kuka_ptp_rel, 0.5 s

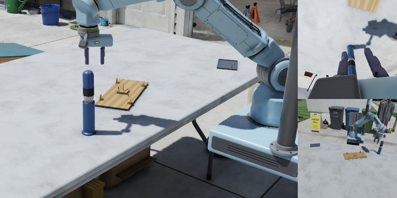R joints -49 46 -29 67 -5 85 41, 581 345 212, 3 -3 -100, -70 -72 0, 38. Torso joints 460. Base. Camera -459 1441 680, 54 -75 -37, -80 -60 4

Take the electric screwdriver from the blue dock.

PTP_REL {A1 -1.22, A2 0.02, A3 5.83, A4 -9.26, A5 -1.88, A6 13.92, A7 -5.75}
GRIP(50.0)
